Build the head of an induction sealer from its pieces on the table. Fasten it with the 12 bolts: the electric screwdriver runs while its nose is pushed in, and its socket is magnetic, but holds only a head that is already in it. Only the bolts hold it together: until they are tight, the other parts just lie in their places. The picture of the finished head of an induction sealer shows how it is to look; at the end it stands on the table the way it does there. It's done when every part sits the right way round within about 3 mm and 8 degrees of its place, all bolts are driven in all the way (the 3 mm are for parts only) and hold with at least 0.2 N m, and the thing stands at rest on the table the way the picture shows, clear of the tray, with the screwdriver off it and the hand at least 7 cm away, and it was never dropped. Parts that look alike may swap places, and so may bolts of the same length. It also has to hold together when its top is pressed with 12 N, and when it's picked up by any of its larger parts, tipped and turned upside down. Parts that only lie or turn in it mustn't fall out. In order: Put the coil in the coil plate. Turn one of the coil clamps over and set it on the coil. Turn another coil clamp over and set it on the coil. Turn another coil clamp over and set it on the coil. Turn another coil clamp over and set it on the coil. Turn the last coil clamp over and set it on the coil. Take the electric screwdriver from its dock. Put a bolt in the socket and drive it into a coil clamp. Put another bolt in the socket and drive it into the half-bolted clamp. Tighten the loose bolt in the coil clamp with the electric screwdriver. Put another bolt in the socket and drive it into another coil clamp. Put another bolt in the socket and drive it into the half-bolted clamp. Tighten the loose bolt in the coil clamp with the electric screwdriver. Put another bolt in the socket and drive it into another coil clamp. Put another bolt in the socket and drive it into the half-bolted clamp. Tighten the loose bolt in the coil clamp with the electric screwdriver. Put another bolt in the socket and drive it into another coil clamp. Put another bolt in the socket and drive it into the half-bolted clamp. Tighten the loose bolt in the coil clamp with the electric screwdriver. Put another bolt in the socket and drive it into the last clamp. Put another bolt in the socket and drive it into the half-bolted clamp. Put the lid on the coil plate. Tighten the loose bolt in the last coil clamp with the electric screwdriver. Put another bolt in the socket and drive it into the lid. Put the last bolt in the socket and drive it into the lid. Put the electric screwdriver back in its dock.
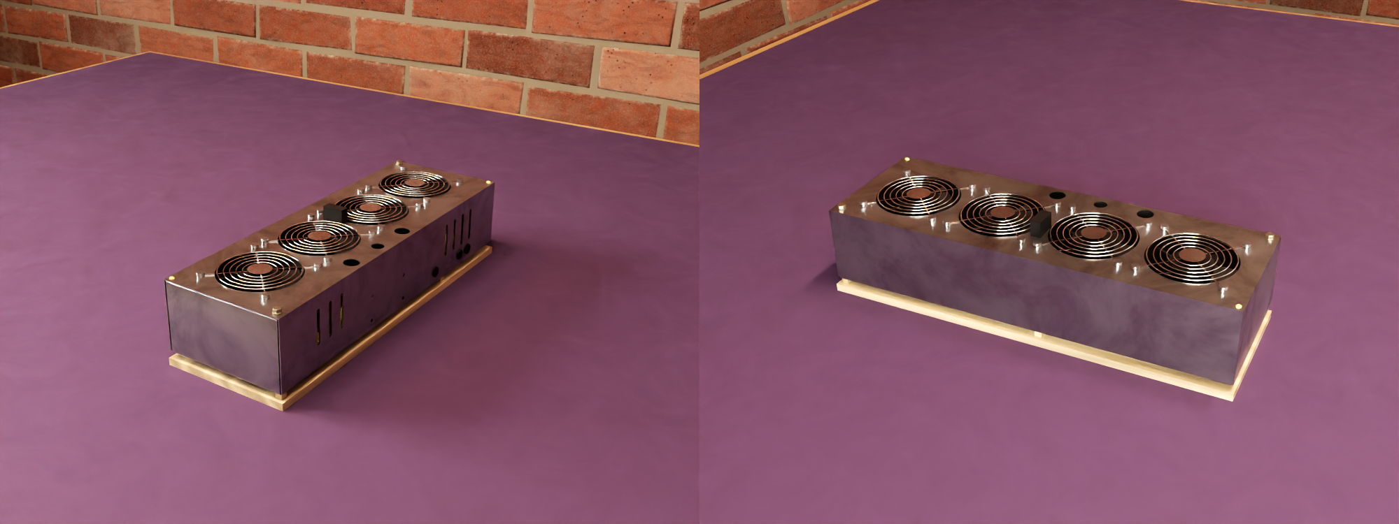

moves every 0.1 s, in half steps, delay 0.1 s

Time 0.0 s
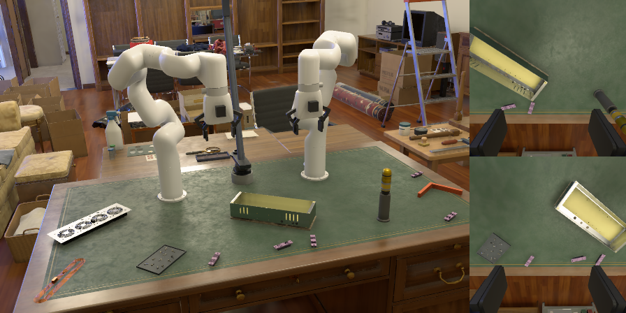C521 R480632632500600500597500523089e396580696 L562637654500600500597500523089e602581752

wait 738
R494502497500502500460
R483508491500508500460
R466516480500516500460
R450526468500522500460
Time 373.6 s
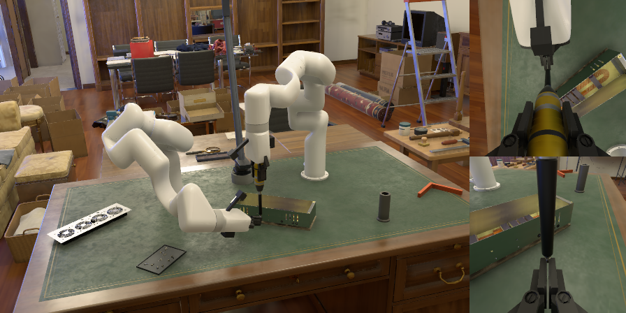C521 R510699601583530547550500413002e401615633 L513657603500600500459501591033e568588694

L500506500
hold
L501502502
hold
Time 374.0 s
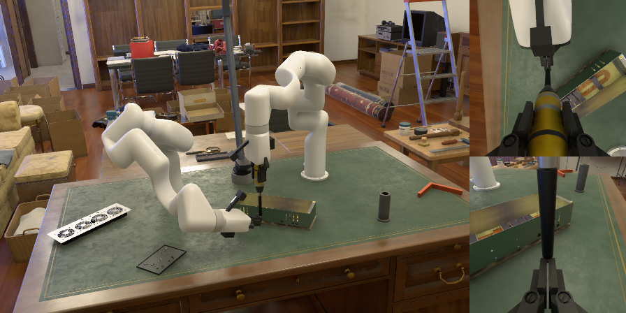C521 R510699601583531547550500413002e401615632 L513658603500600499459501591033e568588694

hold
hold
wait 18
L500500500500496500500
L502500499500478500500
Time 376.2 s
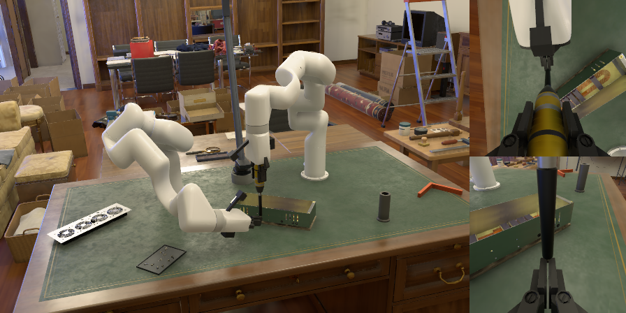C521 R510699601583531547550500413002e401615633 L513658603500600499458501591033e568588695

L502500499500460500500
L502500499500446500500
L500500500500440500500
L500500500500432500500
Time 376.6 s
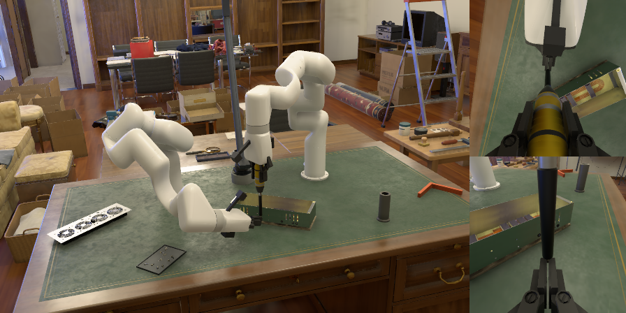C521 R510699601583531547550500413002e401615633 L513658603500600499433500575033e567587695

L498498501500440500500
L499498498500476500500
L499498498500506500500
L500498500500486500500
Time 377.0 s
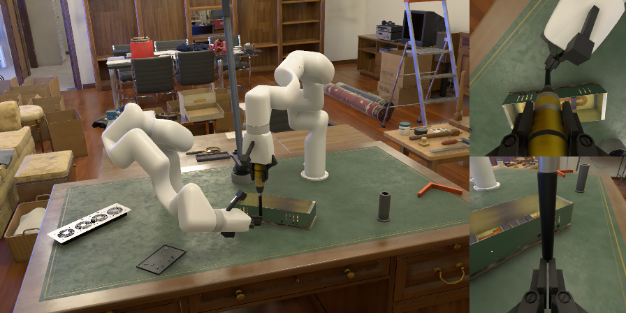C521 R510699601583531547550500413002e401615633 L513658603500600499415501552033e566588695

L502498499500448500500
L500498500500428500500
L502498499500426500500
L502498499500424500500
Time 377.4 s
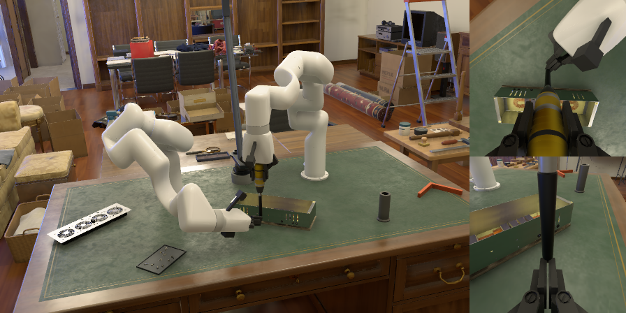C521 R510699601583531547550500413002e401615633 L513658603500600500402500520033e566587696

L500498500500428500500
L500498500500466500500
L500500500499506498500
L500498500
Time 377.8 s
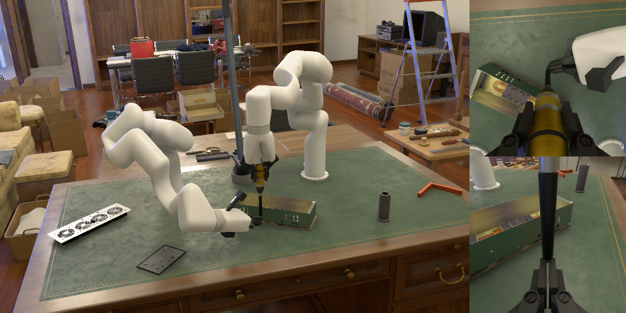C521 R510699601583530547550500413002e401615633 L513658603500600500401500485033e565587696

L502496499500504500500
hold
hold
hold
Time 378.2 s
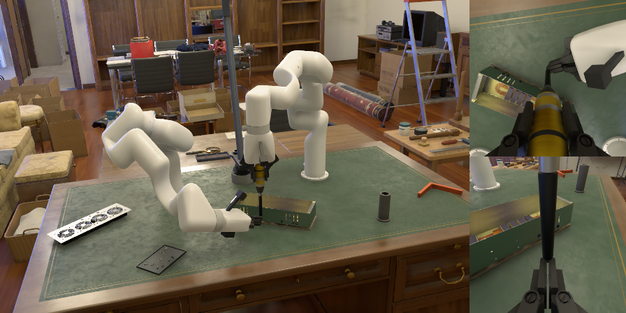C521 R510699601583530547550500413002e401615633 L513658603500600500401500489033e565587696

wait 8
L500498500
hold
hold
hold
R500502500500500500510 L500498500
hold
hold
hold
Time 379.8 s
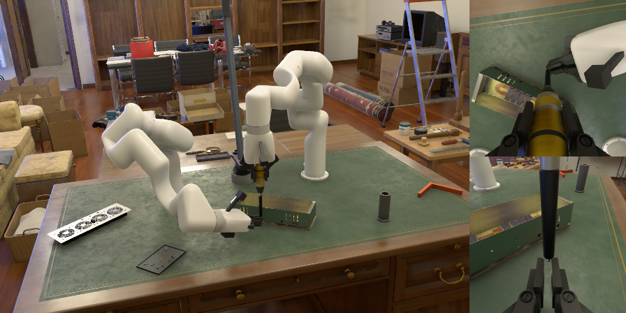C521 R510699601583530547550500413016e401615632 L513658603500600499401500489033e565587696

hold
R500498500
hold
hold
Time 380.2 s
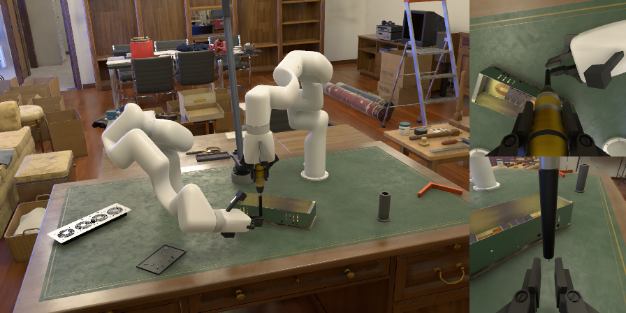C521 R510699601583530547550500413016e401615632 L513658603500600500401500489033e565587696

hold
hold
hold
hold
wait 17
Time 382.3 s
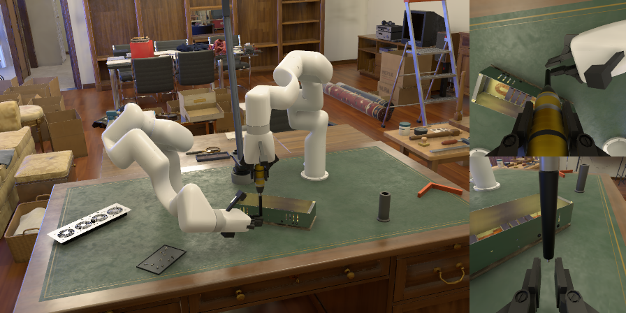C521 R510699601583530547550500413016e401615633 L513658603500600500401500489033e565587696

hold
hold
hold
hold
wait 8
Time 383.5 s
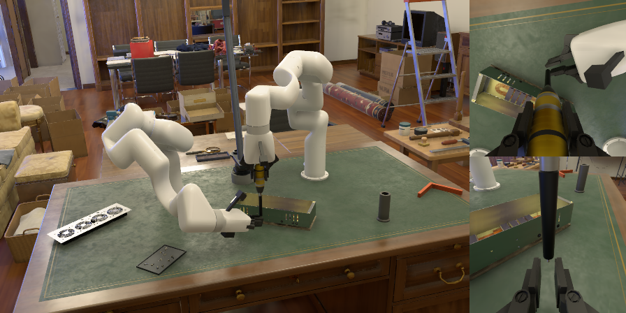C521 R510699601583530547550500413016e401615633 L513658603500600500401500489033e565587696

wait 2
R491502496 L500492500
R477504488 L498480501
R463506479 L508474507
R457502476 L522480519
R460498481499500503500 L545492535
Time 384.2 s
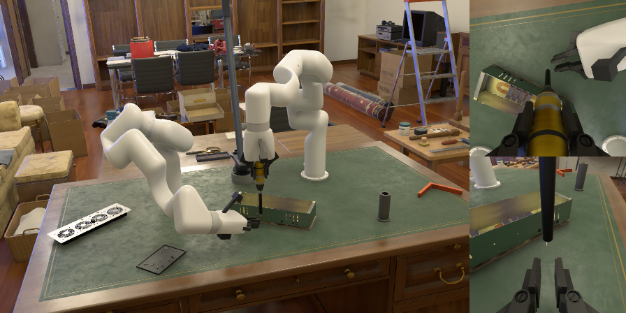C521 R505700599583531547549500413016e399615633 L514654604500600499401500489033e566586698

R462496482495500507493 L561498548
R457496485487498519500 L573498560
R442500482480498530500 L577500567
R416502469473500543500 L571514565
